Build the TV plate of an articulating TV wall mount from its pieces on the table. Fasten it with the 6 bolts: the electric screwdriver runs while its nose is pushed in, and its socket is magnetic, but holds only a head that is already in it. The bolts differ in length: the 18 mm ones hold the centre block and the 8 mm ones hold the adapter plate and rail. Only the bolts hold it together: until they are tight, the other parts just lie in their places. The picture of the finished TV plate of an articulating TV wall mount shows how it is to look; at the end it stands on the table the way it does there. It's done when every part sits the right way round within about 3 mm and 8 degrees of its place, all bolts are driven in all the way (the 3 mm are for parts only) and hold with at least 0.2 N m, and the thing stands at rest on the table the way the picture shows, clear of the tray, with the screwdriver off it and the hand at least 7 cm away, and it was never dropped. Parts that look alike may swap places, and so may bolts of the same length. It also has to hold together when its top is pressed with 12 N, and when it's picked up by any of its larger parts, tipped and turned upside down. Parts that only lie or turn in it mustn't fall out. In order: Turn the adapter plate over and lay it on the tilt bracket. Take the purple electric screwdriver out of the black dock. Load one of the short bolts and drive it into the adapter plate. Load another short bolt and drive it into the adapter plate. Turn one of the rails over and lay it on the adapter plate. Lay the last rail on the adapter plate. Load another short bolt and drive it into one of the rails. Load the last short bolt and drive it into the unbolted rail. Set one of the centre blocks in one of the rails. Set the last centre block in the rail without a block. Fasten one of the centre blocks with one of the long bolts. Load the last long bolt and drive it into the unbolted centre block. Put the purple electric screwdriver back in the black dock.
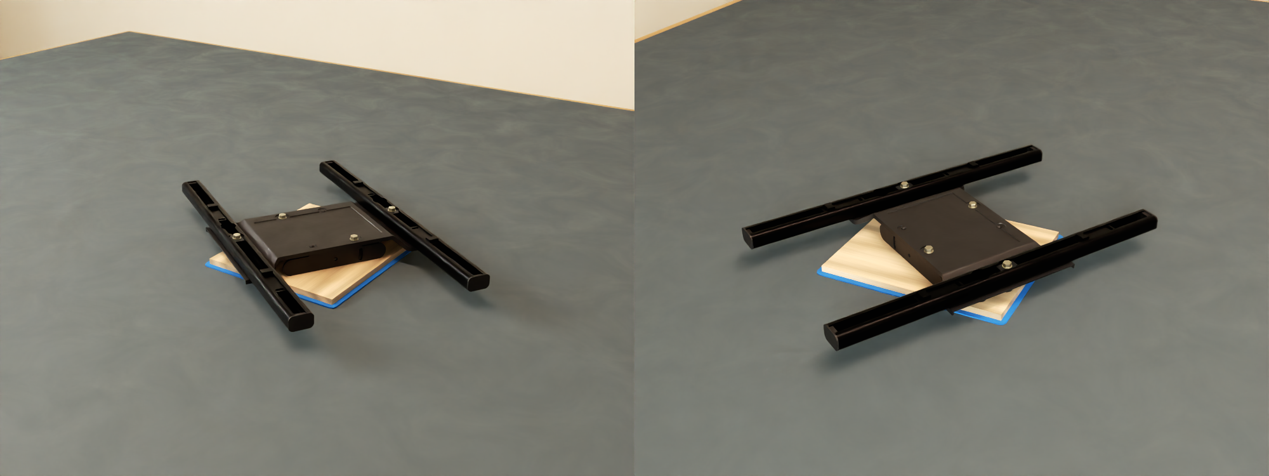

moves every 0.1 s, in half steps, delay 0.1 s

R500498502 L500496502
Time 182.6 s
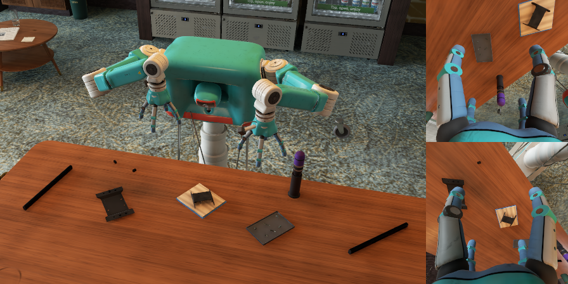C535 R457716587500600500597500476126t500427623i572500623m500572623r428500623e399694615 L545715537500600500403500524126t500573623i573500623m500427623r427500623e599689577

hold
L500498502
R500496502
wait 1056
B500500502
R506498499500498500500 L507496505500498500500 B500500511
R517498494500494500500 L527496510500494500500 B500500527
R534496489500490500500 L551498518500490500500 B500501543
R546496485500488500500 L565498523500488500500 B500502555
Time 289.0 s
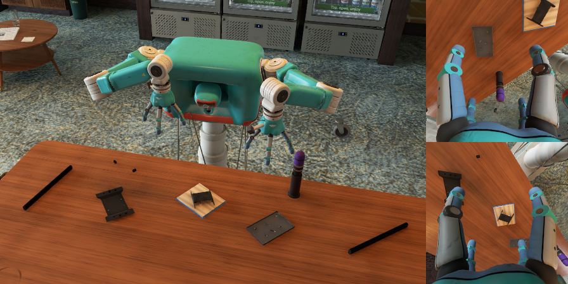C535 R464716583500600500599500484126t500427623i572500623m500572623r428500623e402694610 L555715541500600500401500516126t500573623i573500623m500427623r427500623e604690581

R544498485500490500500 L558498522500490500500 B500504560
R535498488498492500500 L542496518500492500500 B500506562
R522496497 L525496511 B500508557
R506496504500500500500 L504496500500500500500 B500511546
R488498504500506500500 L485496485500506500500 B500513531
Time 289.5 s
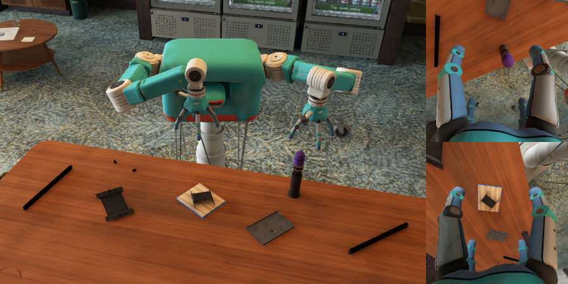C535 R493716575500600500599500513126t500427623i572500623m500572623r428500623e426692587 L592715561500600500401500487126t500573623i573500623m500427623r427500623e630690613

R474498504500510500500 L470496472500510500500 B501514517
R465496509500512500500 L461496469500512500500
R467496509500510500500 L462496474500510500500
R477496508500508500500 L472496481500506500500
R487498505 L485498489500504500500
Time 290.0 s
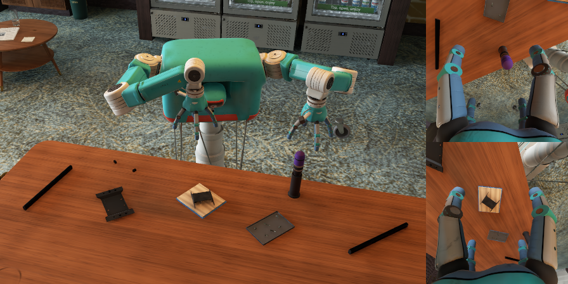C535 R489716576500600500600500509126t500427623i572500623m500572623r428500623e425693584 L588715558500600501400500491126t500573623i573500623m500427623r427500623e626690614

hold
L498496502
R498496504 L498496502
L496496500498502500500
hold
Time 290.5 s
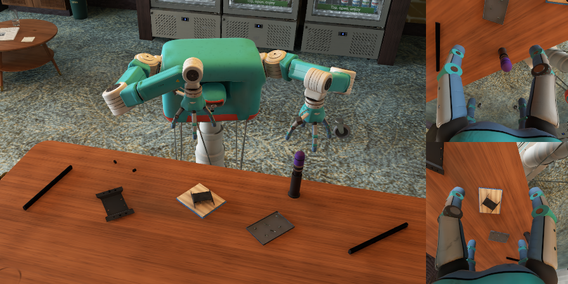C535 R488716577500600500600500508126t500427623i572500623m500572623r428500623e424693584 L587715557500600500400500493126t500573623i573500623m500427623r427500623e624690612

L500498502500500500500 B500500500
hold
hold
R498498500 L498498498
L497500494
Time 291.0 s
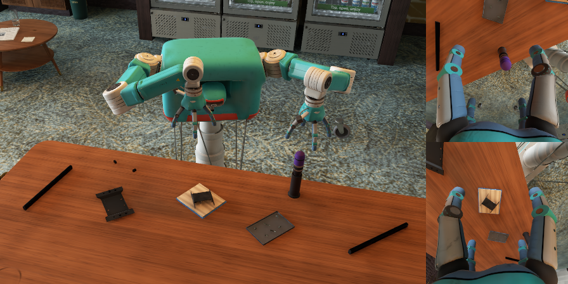C535 R488716578500600500600500508126t500427623i572500623m500572623r428500623e424693584 L587714558500600500400500492126t500573623i573500623m500427623r427500623e624690614

hold
hold
hold
hold
hold
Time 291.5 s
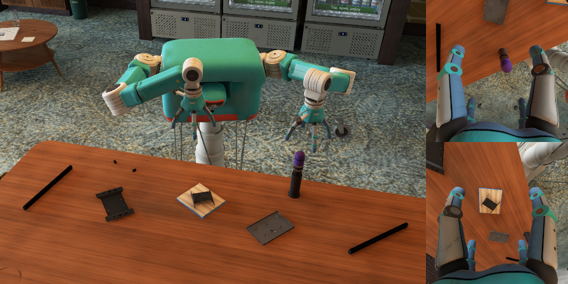C535 R488716576500600500600500508126t500427623i572500623m500572623r428500623e423693584 L587715556500600500400500493126t500573623i573500623m500427623r427500623e623690612

L501496506
hold
R502498500 L502498502
hold
hold
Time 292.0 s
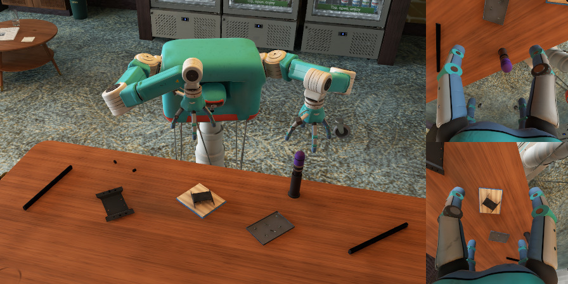C535 R488716576500600500600500508126t500427623i572500623m500572623r428500623e423693584 L587715557500600500400500493126t500573623i573500623m500427623r427500623e624690612

hold
L500496502
hold
hold
hold
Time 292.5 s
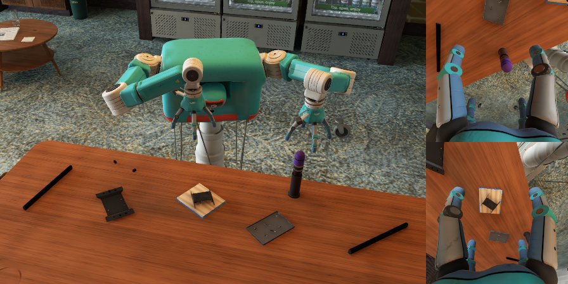C535 R488716576500600500600500508126t500427623i572500623m500572623r428500623e423693584 L587715557500600500400500493126t500573623i573500623m500427623r427500623e624690612

hold
hold
hold
hold
hold
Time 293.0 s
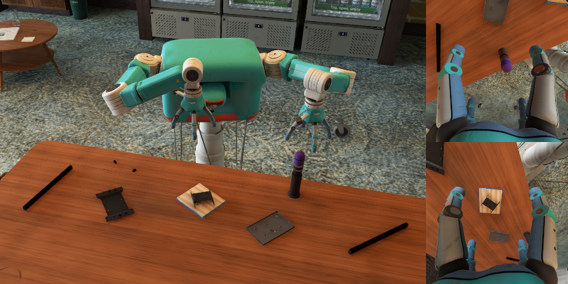C535 R488716577500600500600500508126t500427623i572500623m500572623r428500623e423693584 L587715557500600500400500493126t500573623i573500623m500427623r427500623e624690612

hold
hold
hold
hold
hold
